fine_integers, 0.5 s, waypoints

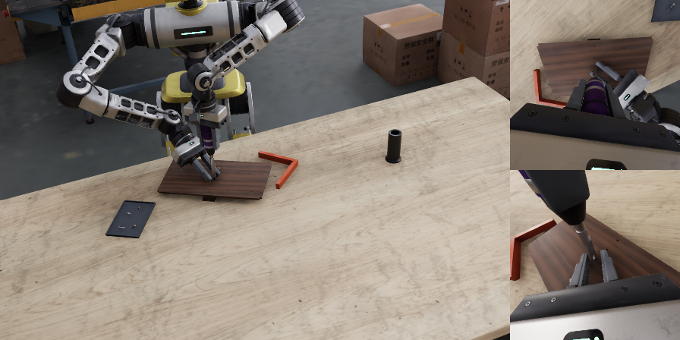R 429 13 35, 63 54 -55, 65 -76 0, 22. L 435 19 150, 0 0 -100, -53 -85 0, 33. Base. Camera 1942 86 1139, -81 3 -59, 9 99 -7
42931,1333,3539,-23609,-8622,-12623,2178,43474,1927,15023,-30164,8721,19,3338,0,0,0

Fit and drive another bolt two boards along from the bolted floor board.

42886,1301,3346,-23650,-8616,-12547,2177,43768,1881,14923,-30177,8741,77,1531,-2,4,2
